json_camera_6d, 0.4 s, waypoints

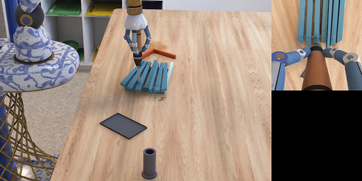R 8 -163 1789, 8 89 46, 76 24 -60, 29, tips 0 -22 145, 17 12 146, -21 13 145. Base. Camera 903, 0 -88 -48
{"arm": {"position": [0.008, -0.163, 1.789], "rotation": [0.645, -0.394, 0.655, 0.760, 0.244, -0.602], "gripper": 0.029, "thumb": [0.000, -0.022, 0.145], "index": [0.017, 0.012, 0.146], "middle": [-0.021, 0.013, 0.145]}, "base": [0.000, 0.000, 0.000]}

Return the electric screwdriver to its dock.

{"arm": {"position": [0.015, -0.163, 1.789], "rotation": [0.646, -0.369, 0.669, 0.763, 0.270, -0.588], "gripper": 0.014, "thumb": [-0.002, -0.005, 0.137], "index": [0.001, 0.006, 0.139], "middle": [0.007, -0.007, 0.124]}, "base": [0.000, 0.000, 0.000]}
